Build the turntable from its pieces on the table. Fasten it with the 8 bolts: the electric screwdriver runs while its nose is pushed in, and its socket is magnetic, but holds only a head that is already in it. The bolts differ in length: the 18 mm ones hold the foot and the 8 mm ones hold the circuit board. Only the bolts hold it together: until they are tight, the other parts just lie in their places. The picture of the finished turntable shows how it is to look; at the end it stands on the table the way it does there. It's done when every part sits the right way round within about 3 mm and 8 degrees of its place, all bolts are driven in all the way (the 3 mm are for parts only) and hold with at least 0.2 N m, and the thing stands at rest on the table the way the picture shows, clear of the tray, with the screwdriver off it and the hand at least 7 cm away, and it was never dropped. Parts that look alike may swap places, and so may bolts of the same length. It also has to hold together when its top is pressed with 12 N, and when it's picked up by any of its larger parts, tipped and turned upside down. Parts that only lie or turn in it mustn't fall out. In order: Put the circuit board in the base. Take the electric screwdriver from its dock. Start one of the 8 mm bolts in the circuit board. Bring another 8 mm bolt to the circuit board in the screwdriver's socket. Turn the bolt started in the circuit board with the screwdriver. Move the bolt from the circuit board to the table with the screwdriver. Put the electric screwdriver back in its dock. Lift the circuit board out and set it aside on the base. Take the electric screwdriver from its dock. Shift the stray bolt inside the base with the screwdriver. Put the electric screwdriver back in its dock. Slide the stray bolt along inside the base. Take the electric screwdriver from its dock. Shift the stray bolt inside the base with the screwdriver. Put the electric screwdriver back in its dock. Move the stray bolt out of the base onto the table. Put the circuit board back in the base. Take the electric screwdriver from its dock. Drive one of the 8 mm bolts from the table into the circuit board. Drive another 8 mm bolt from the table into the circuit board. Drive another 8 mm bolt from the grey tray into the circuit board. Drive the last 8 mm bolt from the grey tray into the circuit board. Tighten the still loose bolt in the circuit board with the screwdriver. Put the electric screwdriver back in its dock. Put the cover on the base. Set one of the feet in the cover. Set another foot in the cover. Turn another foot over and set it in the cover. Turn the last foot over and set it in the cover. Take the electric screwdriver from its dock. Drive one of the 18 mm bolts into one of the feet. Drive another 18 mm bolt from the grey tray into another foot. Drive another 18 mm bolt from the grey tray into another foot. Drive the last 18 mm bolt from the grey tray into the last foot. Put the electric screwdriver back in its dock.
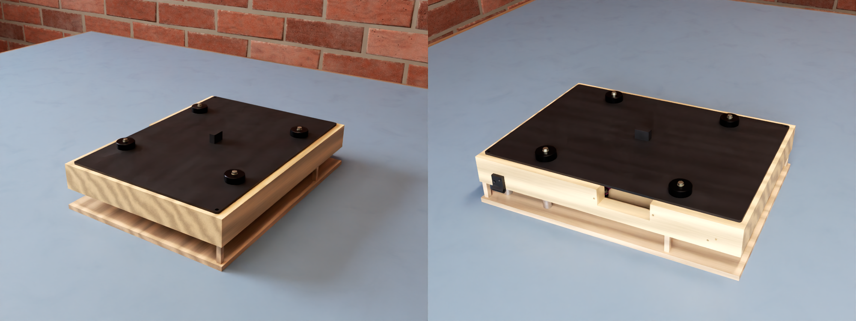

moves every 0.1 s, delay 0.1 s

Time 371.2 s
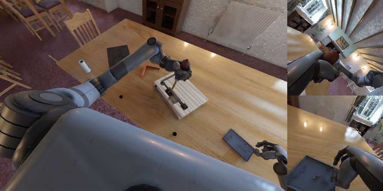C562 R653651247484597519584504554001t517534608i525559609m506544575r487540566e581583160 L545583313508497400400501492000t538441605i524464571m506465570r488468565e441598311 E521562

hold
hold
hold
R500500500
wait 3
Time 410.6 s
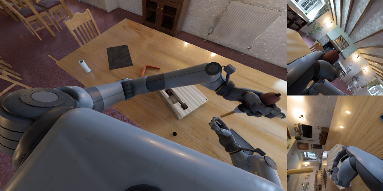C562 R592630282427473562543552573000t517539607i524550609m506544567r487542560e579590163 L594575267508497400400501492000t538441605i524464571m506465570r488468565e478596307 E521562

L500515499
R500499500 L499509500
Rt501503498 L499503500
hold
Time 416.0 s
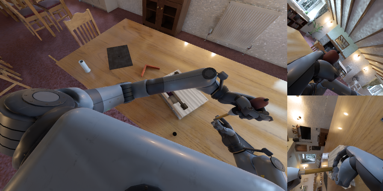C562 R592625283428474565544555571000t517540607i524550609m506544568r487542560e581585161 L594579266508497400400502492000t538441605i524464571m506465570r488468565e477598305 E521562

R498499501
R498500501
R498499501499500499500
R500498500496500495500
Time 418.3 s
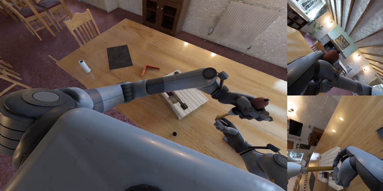C562 R592625282426498567554557562000t517540607i524551609m506544568r487542560e591570159 L594579266508498400400501492000t538441605i524464571m506464570r488468565e477598305 E521562

R499500499t501500500m500500503r500499502
R499501499r500499502
R500502500m500500502r500500502
R500504500 L499499500
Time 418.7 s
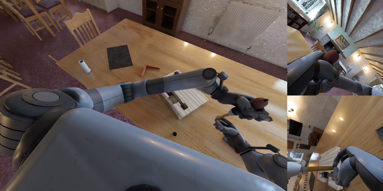C562 R592626282426498567554557562000t517539607i524551609m506544571r487540563e591571159 L594580266508497400400501492000t538441605i524464571m506464570r488468565e477598305 E521562

R500507500
R500509499m500500501r500500501
R501509498 Li501493484
R503508497
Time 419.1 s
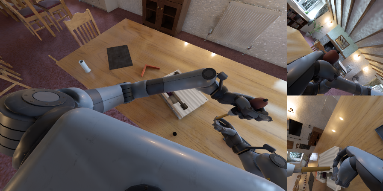C562 R592629282426498567555557562000t518539607i524550609m506543572r487541564e590573159 L594580266508497400400501492000t538441605i524464571m506464570r488468565e477598305 E521562

R505506496
R505503495
hold
R500500499
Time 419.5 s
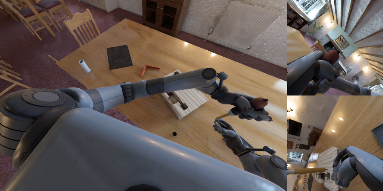C562 R594631280426498567554557562000t518539607i524550609m506543572r487541564e589575159 L594580266508497400400501492000t538441605i524464571m506464570r488468565e477598305 E521562

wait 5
Li501493485
Lm500490487
hold
hold
hold
hold
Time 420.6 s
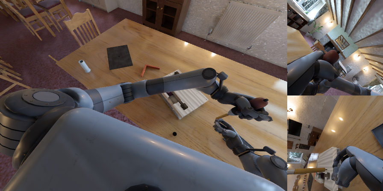C562 R594631280426498567554557562000t518539607i524550609m506543572r487541564e589575159 L594580266508497400400501492000t538441605i524464571m506465570r488468565e477598305 E521562

hold
hold
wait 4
L498499501
L494500506
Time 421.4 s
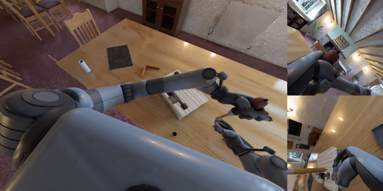C562 R594631280426498567554557562000t518539607i524550609m506543572r487541564e589575159 L594580266508497400400501492000t538441605i524464571m506465570r488468565e477598305 E521562

L488501512
L480503520
L474505527
L470506532e474502508
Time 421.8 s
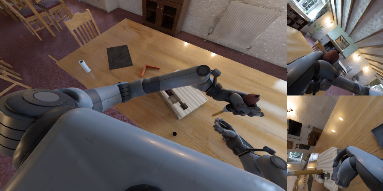C562 R594631280426498567554557562000t518539607i524550609m506543572r487541564e589575159 L587581273509497400400501491000t538441605i524464571m506465570r488468565e469600307 E521562

L467505534
L465504536
L465503535m500490488
L464504535
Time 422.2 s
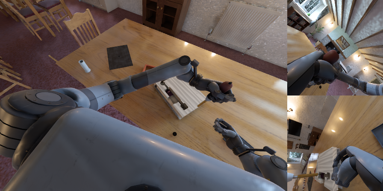C562 R594631280426498567554557562000t518539607i524550609m506543572r487541564e589574159 L573583289509497400400501491000t538441605i524464571m506465570r488468565e457600309 E521562

L465504534
L467505534e481495505
L469505534
L468505534
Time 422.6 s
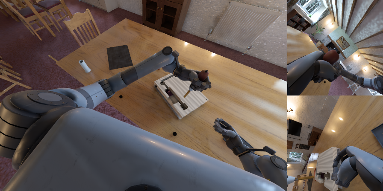C562 R594631280426498567554557562000t518539607i524550609m506543572r487541564e589575159 L558586304509497400400501491000t538441605i524464571m506465570r488468565e448599310 E521562

L468506533
L470507531
L474509526
L480512520
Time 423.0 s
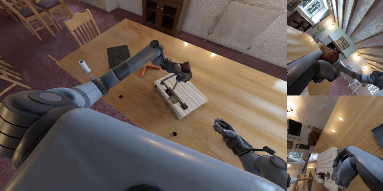C562 R594631280426499567554557562000t518539607i524550609m506543572r487541564e589575159 L545589317509497400400501491000t538441605i524464571m506465570r488468565e443598311 E521562

L487515512
L495518505e501500501
L500517501
L500512501
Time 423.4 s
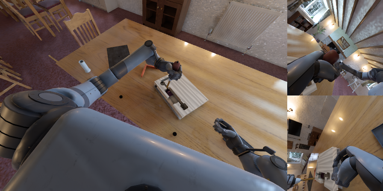C562 R594631280426499567555557562000t518539607i524550609m506543572r487541564e589575159 L540596322508497400400501492000t538441605i524464571m506465570r488468565e443598311 E521562

L500507500
L500503499
hold
hold
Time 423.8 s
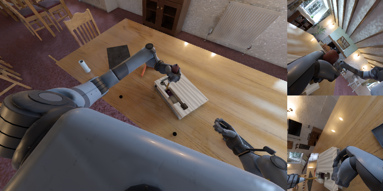C562 R594631280426499567554557562000t518539607i524550609m506543572r487541564e589574159 L540599322508497400400501492000t538441605i524464571m506465570r488468565e443598311 E521562

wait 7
Lm500489488
hold
hold
hold
hold
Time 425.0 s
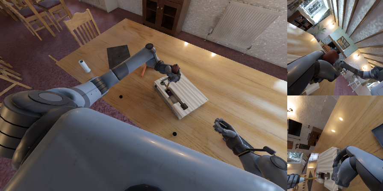C562 R594631280426498567554557562000t518539607i524550609m506543572r487541564e589575159 L540599322508497400400501492000t538441605i524464571m506465570r488468565e443598311 E521562

hold
hold
hold
hold
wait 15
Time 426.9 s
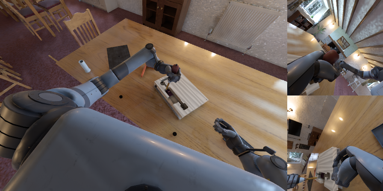C562 R594631280426498567554557562000t518539607i524550609m506543572r487541564e589574159 L540599322508497400400501492000t538441605i524464571m506465570r488468565e443598311 E521562

hold
Li501492486
hold
hold
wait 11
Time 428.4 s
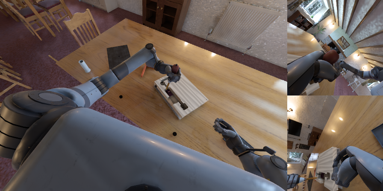C562 R594631280426498567554557562000t518539607i524550609m506543572r487541564e589574159 L540599322508497400400501492000t538441605i524463571m506464570r488468565e443598311 E521562

hold
hold
hold
hold
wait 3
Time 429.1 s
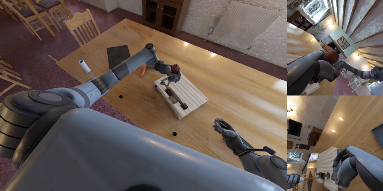C562 R594631280426498567554557562000t518539607i524550609m506543572r487541564e589574159 L540599322508497400400501492000t538441605i524463571m506464570r488468565e443598311 E521562

Li501493485
hold
hold
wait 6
L499502500
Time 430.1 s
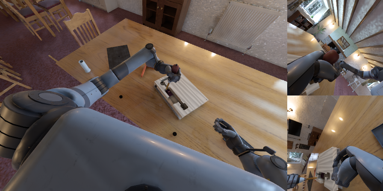C562 R594631280426498567554557562000t518539607i524550609m506543572r487541564e589574159 L540599322508497400400501492000t538441605i524463571m506464570r488468565e443598311 E521562

L499505500
L500508500501500499500
L500511500
L499511500
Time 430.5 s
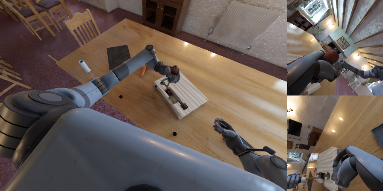C562 R594631280426498567555557562000t518539607i524550609m506543572r487541564e589574159 L540602322508497400400502492000t538441605i524463571m506464570r488468565e444599311 E521562

L498508500500500500500
L497505500
L498503501
Lr499489488
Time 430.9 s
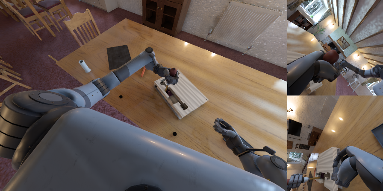C562 R594631280426499567554557562000t518539607i524550609m506543572r487541564e589574159 L539606323508496400400502492000t538441605i524463571m506464570r488468565e445600310 E521562

L500500501
hold
L499500500
L499500499r499489487
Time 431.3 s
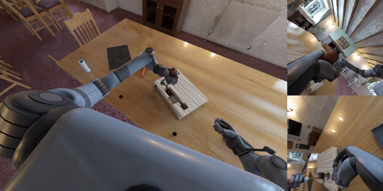C562 R594631280426498567554557562000t518539607i524550609m506543572r487541564e589574159 L539606323508496400400502492000t538441605i524463571m506464570r488468565e445600310 E521562

L500500498r499489487
Lr499489487
L501499499r499489487
Lr499489487
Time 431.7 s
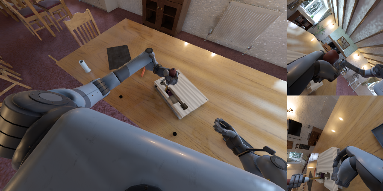C562 R594631280426498567554557562000t518539607i524550609m506543572r487541564e589574159 L539606323508497400400502492000t538441605i524463571m506464570r488468565e445600310 E521562

L500499500r499489487
Lr499489487
L499500501r499489487
L499500500r499489487
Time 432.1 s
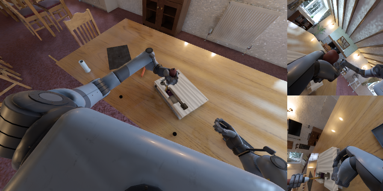C562 R594631280426498567554557562000t518539607i524550609m506543572r487541564e589574159 L539606323508497400400502492000t538441605i524463571m506464570r488468565e445600310 E521562

L499499499r499489487
Lr499489487
L500500499r499489487
Lr499489487
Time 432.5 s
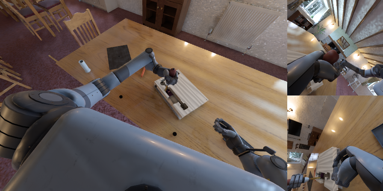C562 R594631280426498567554557562000t518539607i524550609m506543572r487541564e589574159 L539606323508497400400502492000t538441605i524463571m506464570r488468565e445600310 E521562

L500500500r499489487
L499500500r499489487
L499500500
L499500500
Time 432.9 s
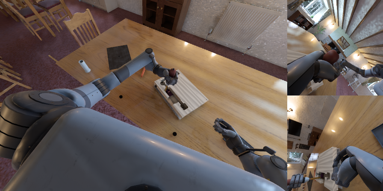C562 R594631280426498567554557562000t518539607i524550609m506543572r487541564e589574159 L539607323508496400400502492000t538441605i524463571m506464570r488468565e445600310 E521562

hold
hold
Lr499489486
Lr499489486
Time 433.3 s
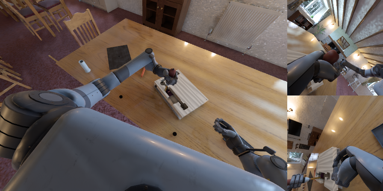C562 R594631280426498567554557562000t518539607i524550609m506543572r487541564e589574159 L539607323508497400400502492000t538441605i524463571m506464570r488468565e445600310 E521562

Lr499489486
L500501499
L500502498
L500503498
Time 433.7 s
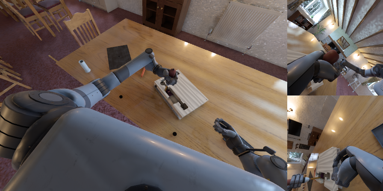C562 R594631280426498567554557562000t518539607i524550609m506543572r487541564e589575159 L539607322508497400400503492000t538441605i524463571m506464570r488468565e445600310 E521562

Lr499489487
L500503499r499489487
L499503499r499489487
Lm501490488r499489487
L500502499r499489487
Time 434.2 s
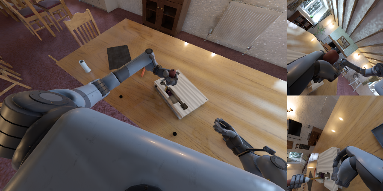C562 R594631280426498567555557562000t518539607i524550609m506543572r487541564e589575159 L539607322508498400400503492000t538441605i524463571m506464570r488468565e444600309 E521562

L501502500r499489487
L500503501r499489487
Lr499489487
L499503500r499489487
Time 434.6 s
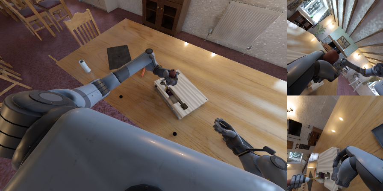C562 R594631280426498567555557562000t518539607i524550609m506543572r487541564e589575159 L539607322508498400400503492000t538441605i524463571m506464570r488468565e445600310 E521562

Lr499489487
L499503499r499489487
Lr499489487
L500503500r499489487
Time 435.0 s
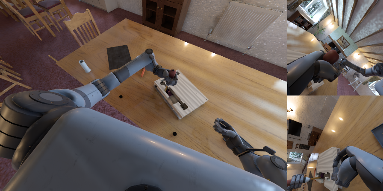C562 R594631280426498567554557562000t518539607i524550609m506543572r487541564e589575159 L539608322508499400400503492000t538441605i524463571m506464570r488468565e445600309 E521562

Lr499489487
Lr499489487
Lr499489487
L499503500
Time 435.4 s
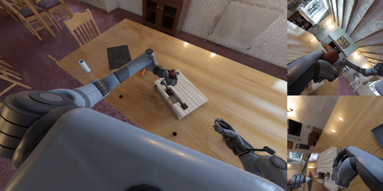C562 R594631280426498567555557562000t518539607i524550609m506543572r487541564e589575159 L539608321508498400400503492000t538441605i524463571m506464570r488468565e444600309 E521562

hold
L500504502
Lm501490487
hold
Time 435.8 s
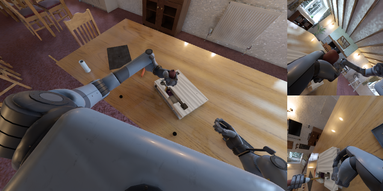C562 R594631280426498567555557562000t518539607i524550609m506543572r487541564e589575159 L539608322508498400400502492000t538441605i524463571m506464570r488468565e444600309 E521562

hold
hold
hold
hold
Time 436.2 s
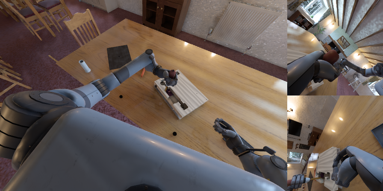C562 R594631280426498567555557562000t518539607i524550609m506543572r487541564e589575159 L539608322508498400400502492000t538441605i524463571m506464570r488468565e445600309 E521562

hold
hold
hold
hold
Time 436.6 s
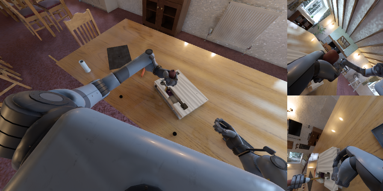C562 R594631280426498567555557562000t518539607i524550609m506543572r487541564e589575159 L539608322508498400400502492000t538441605i524463571m506464570r488468565e445600309 E521562

hold
hold
Lr499489486
Lr499489486
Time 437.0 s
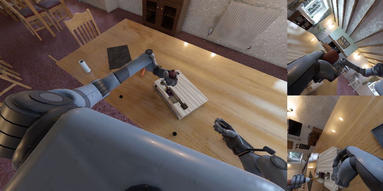C562 R594631280426498567555557562000t518539607i524550609m506543572r487541564e589575159 L539608322508498400400502492000t538441605i524463571m506464570r488468565e445600309 E521562

Lr499489486
L500503502r499489486
Lr499489486
Lr499489486
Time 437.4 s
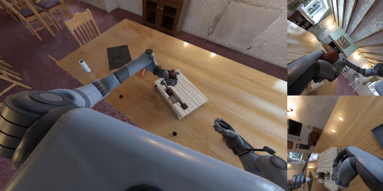C562 R594631280426498567555557562000t518539607i524550609m506543572r487541564e589575159 L539608322508498400400502492000t538441605i524463571m506464570r488468565e445600309 E521562

Lr499489486
Lr499489486
Lr499489486
Lr499489486
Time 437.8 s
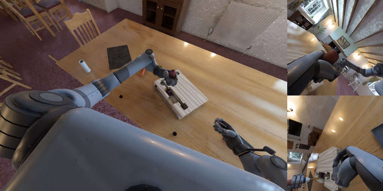C562 R594631280426498567555557562000t518539607i524550609m506543572r487541564e589575159 L539608322508498400400502492000t538441605i524463571m506464570r488468565e445600309 E521562

Lr499489486
Lr499489486
Lr499489486
Lr499489486
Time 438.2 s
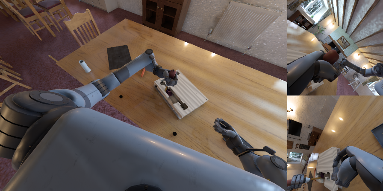C562 R594631280426498567555557562000t518539607i524550609m506543572r487541564e589575159 L539608322508498400400502492000t538441605i524463571m506464570r488468565e445600309 E521562

L500501502r499489486
L500500503r499489486
L500499504r499489486
L499499503r499489486
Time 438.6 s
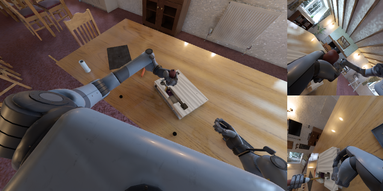C562 R594631280426498567555557562000t518539607i524550609m506543572r487541564e589575159 L539607322508497400400502492000t538441605i524463571m506464570r488468565e445600310 E521562

L499500503r499489486
Lr499489486
Lr499489486
Lr499489486
